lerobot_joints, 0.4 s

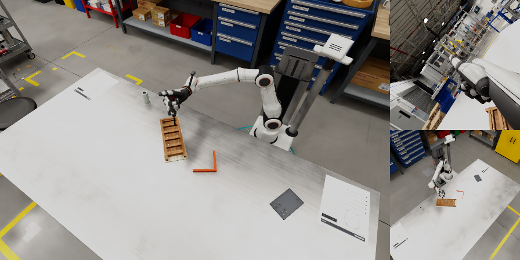R joints 68 16 94 77 88 -49, 541 -431 1042, 76 64 7, 64 -77 8, 0, tips 91 136 113, 31 53 86, 7 51 78, -17 52 68, -40 56 88. Torso joints 179. Base. Camera 1151 50 1847, -54 -32 -78, -51 86 0
{"j1.pos": 67.7, "j2.pos": 15.6, "j3.pos": 94.1, "j4.pos": 76.7, "j5.pos": 88.0, "j6.pos": -49.3, "grip.pos": 0, "thumb_x.pos": 91.4, "thumb_y.pos": 135.8, "thumb_z.pos": 113.2, "index_x.pos": 31.2, "index_y.pos": 53.0, "index_z.pos": 86.4, "middle_x.pos": 7.4, "middle_y.pos": 50.6, "middle_z.pos": 77.8, "ring_x.pos": -16.9, "ring_y.pos": 52.1, "ring_z.pos": 67.7, "little_x.pos": -39.7, "little_y.pos": 55.6, "little_z.pos": 87.7, "t1.pos": 178.8, "forward.pos": 0.0, "left.pos": 0.0, "turn_left.pos": 0.0}

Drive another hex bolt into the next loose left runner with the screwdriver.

{"j1.pos": 67.8, "j2.pos": 16.0, "j3.pos": 94.9, "j4.pos": 76.9, "j5.pos": 88.1, "j6.pos": -50.5, "grip.pos": 0, "thumb_x.pos": 91.0, "thumb_y.pos": 136.3, "thumb_z.pos": 112.9, "index_x.pos": 31.3, "index_y.pos": 56.7, "index_z.pos": 83.3, "middle_x.pos": 7.8, "middle_y.pos": 54.2, "middle_z.pos": 78.1, "ring_x.pos": -17.2, "ring_y.pos": 52.9, "ring_z.pos": 66.7, "little_x.pos": -40.1, "little_y.pos": 57.2, "little_z.pos": 86.3, "t1.pos": 178.9, "forward.pos": 0.1, "left.pos": 0.0, "turn_left.pos": 0.0}
